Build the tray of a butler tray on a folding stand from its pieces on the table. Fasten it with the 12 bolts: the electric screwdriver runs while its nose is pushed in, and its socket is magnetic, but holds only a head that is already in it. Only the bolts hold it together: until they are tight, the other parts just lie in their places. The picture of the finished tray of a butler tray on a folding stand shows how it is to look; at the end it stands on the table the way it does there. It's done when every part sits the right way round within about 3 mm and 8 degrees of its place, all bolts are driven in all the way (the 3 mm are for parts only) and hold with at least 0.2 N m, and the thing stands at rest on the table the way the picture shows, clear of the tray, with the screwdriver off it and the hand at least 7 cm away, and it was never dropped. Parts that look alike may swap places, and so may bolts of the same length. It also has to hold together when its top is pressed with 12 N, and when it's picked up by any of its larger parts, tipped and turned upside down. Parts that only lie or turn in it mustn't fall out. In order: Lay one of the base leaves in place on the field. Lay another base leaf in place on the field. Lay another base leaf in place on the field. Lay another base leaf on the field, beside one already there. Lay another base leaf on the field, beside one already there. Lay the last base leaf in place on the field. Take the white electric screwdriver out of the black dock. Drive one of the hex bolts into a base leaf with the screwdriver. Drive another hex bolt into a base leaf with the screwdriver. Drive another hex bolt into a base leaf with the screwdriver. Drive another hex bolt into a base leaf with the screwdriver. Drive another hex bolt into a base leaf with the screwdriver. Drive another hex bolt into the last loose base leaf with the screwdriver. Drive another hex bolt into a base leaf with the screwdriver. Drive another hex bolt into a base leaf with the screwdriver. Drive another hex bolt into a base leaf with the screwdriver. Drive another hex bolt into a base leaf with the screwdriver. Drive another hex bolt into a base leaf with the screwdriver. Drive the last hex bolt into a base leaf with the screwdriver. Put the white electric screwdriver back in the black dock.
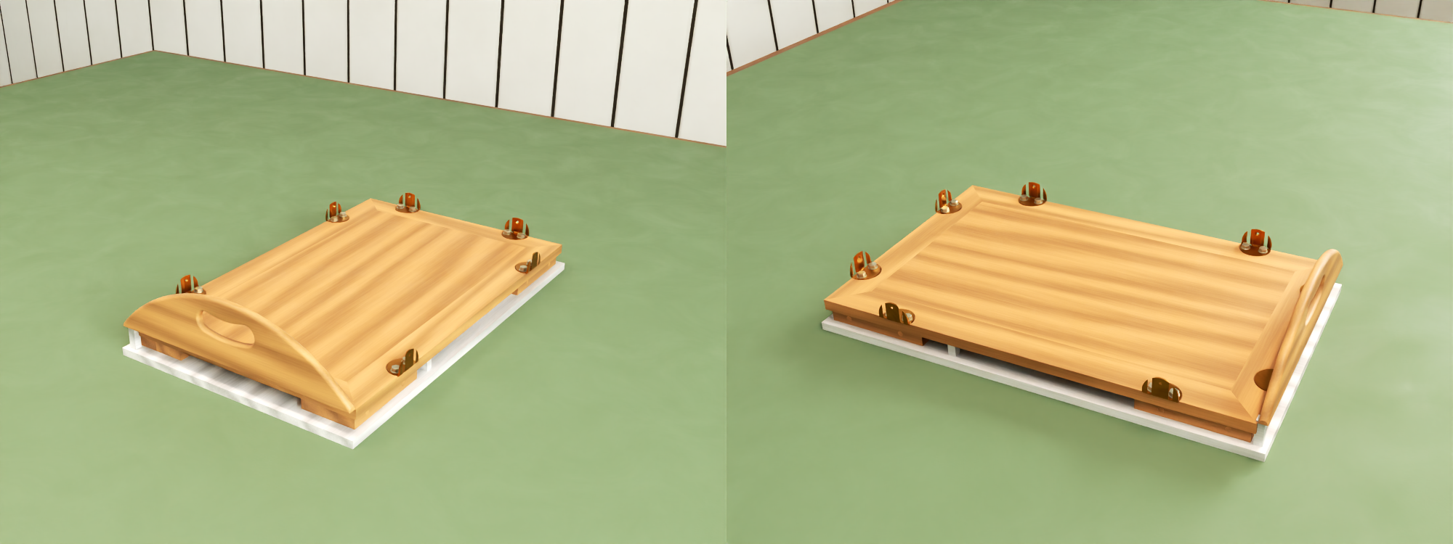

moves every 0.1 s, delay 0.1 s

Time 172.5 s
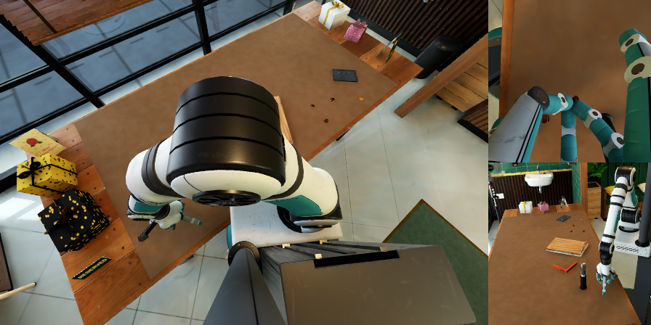C568 R442680273500600499491501600001t500493643i589471645m507506644r494506644l411471645e502536269

R538496540500484499500
R538500541501484499500
R537502540501484500500
R538501538501484500500
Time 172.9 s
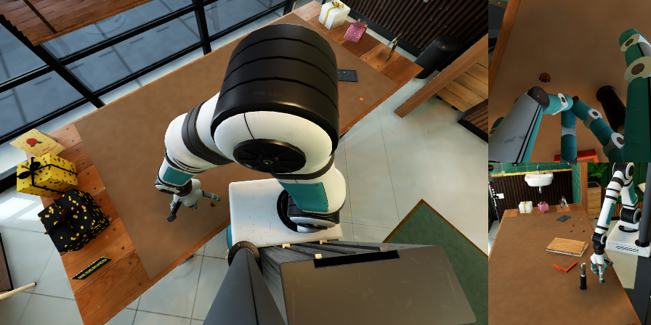C568 R456680288500600499470501595001t500493643i589471645m507506644r494506644l411471645e511532275

R538499537501484500500
R539497537501484499500
R540497537501484499500
R539499537501484500500
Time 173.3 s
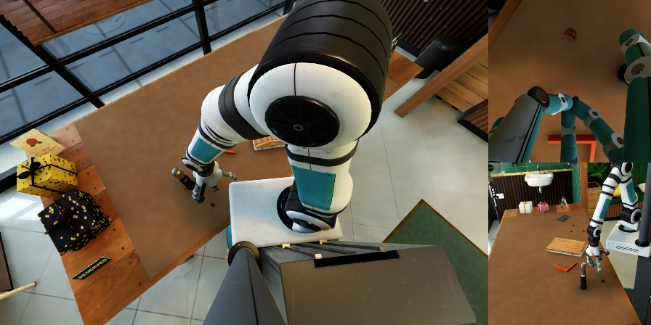C568 R473679304500600499448501585001t500493643i589471645m507506644r494506644l411471645e520530280

R537501535501485500500
R525501523501490499500
R510500509
hold
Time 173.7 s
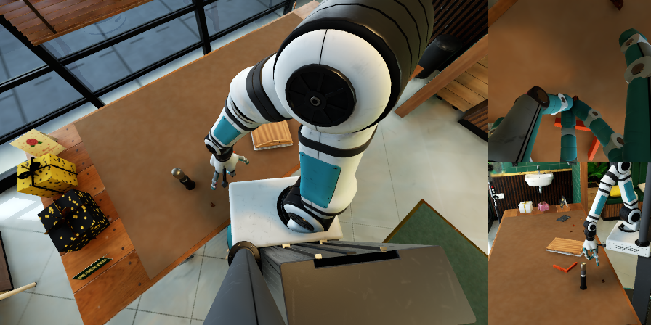C568 R483680313500600500436500576001t500493643i589471645m507506644r494506644l411471645e524529283

hold
hold
hold
hold
hold
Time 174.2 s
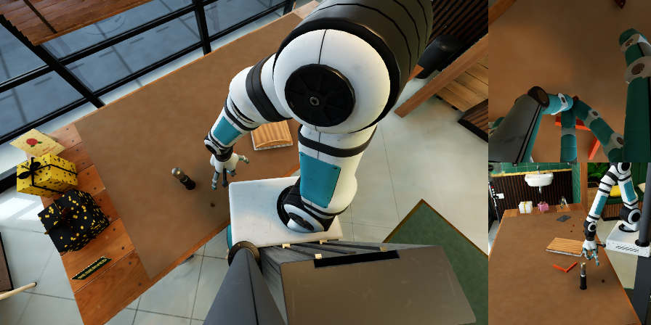C568 R483680314501600500436500577001t500493643i589471645m507506644r494506644l411471645e524529283

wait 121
R501499501
R501498508500497500500
R501496518500494500500
R500493531500491500500
R500491542500488500500
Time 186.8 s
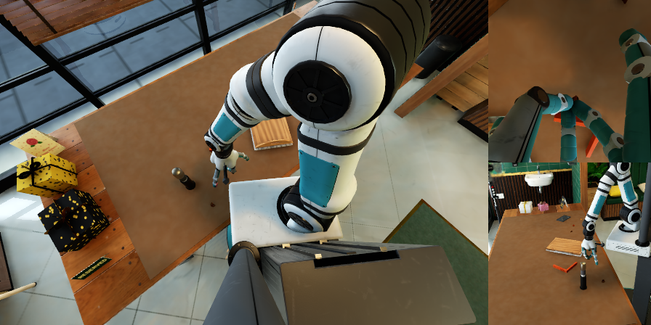C568 R483679319501600500431500572001t500493643i589471645m507506644r494506644l411471645e524530285

R505492548500486500500
R512495550500485500500
R521496546500484500500
R528496541501484500500
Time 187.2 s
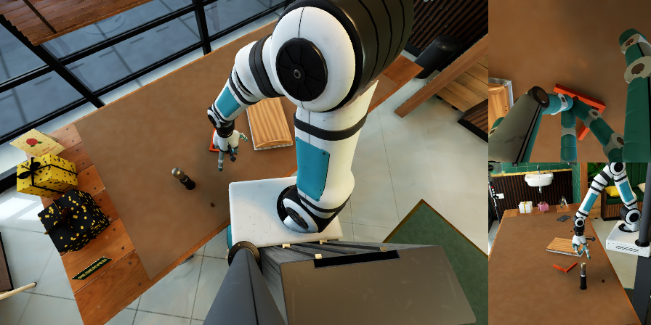C568 R487676340500600499417501556001t500493643i589471645m507506644r494506644l411471645e525532294

R534496537501484500500
R537496534501484499500
R539496530501485499500
R540495527501485499500
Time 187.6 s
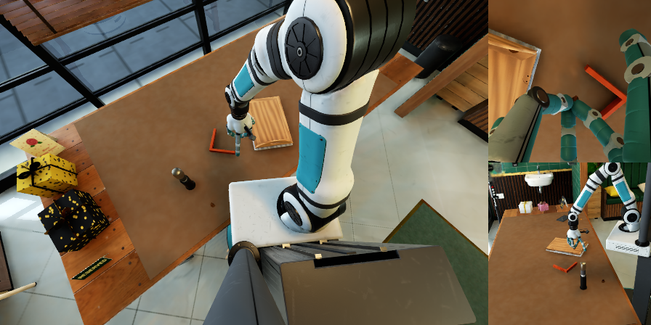C568 R503675357500600499405500532001t500493643i589471645m507506644r494506644l411471645e530533299

R541496526501484500500
R541500525500484500500
R542500524500485499500
R544499523501485499500
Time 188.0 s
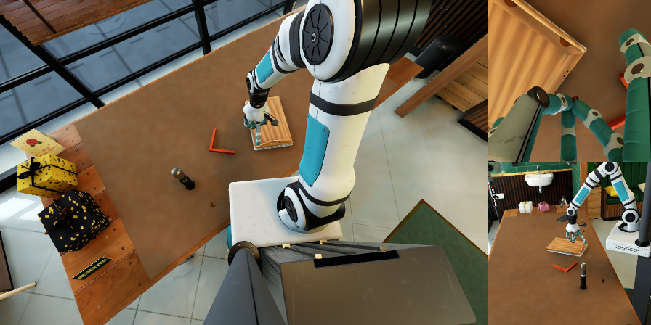C568 R519674368500600499401500511001t500493643i589471645m507506644r494506644l411471645e536534305

R545499520501484499500
R546501517500484499500
R547505513500488500500
R549510509501493500500
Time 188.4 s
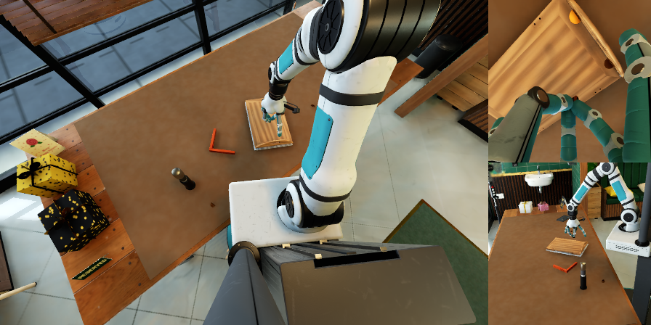C568 R538675376500600499401500488001t500493643i589471645m507506644r494506644l411471645e543536310

R544519503501496499500
R534526499
R520527498
R509524499
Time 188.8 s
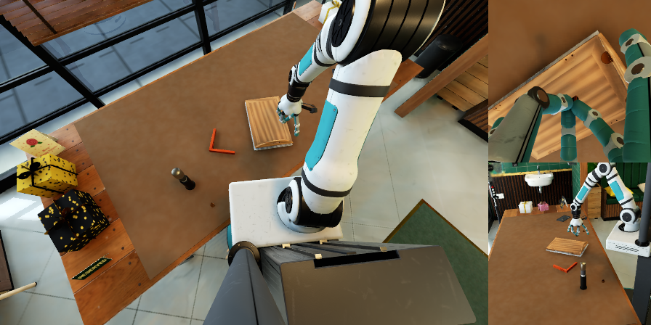C568 R555684378500600499401500483001t500493643i589471645m507506644r494506644l411471645e549541317

R503518499
R500513499
R500507499
hold
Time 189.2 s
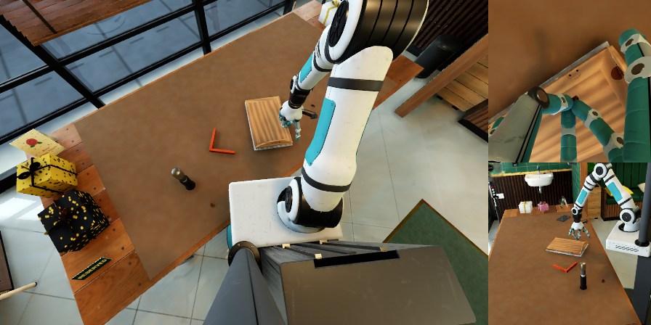C568 R556692377500600499401500483001t500493643i589471645m507506644r494506644l411471645e550544321

hold
R500499499
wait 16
R502500499
R506503496500500498500
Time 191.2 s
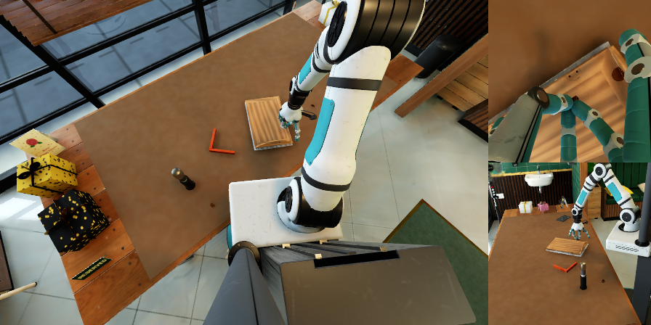C568 R556692377501600500401500483001t500493643i589471645m507506644r494506644l411471645e550544321

R510506493501500496500
R512508492501500496500
R513508492501499495500
R510508494501499496500
